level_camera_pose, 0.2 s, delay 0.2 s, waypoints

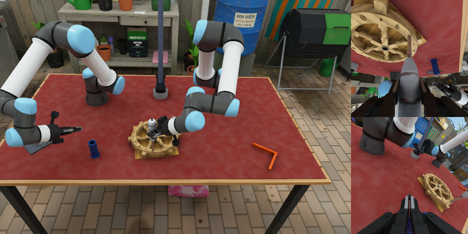R -456 850 870, 58 46 67, 80 -48 -36, 2. L -73 813 834, -64 64 43, -56 -1 -83, 37. Camera 1001, 2 65 76, 100 -4 0
R386713468558546567580452464002 L482703458436564543444499417037

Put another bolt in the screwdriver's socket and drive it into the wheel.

R404712465561521577579480443000 L482704458436564543443499418027
